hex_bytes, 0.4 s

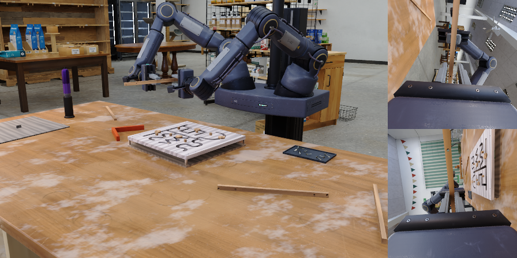R -151 233 1550, 48 1 -88, 0 100 2, 11. L -77 230 1544, -47 0 88, 0 -100 0, 26. Base. Camera 431, 0 27 96, 100 0 0

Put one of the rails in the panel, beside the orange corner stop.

86187A8E96857C87FDFF983D781535898896A16C3D800800800
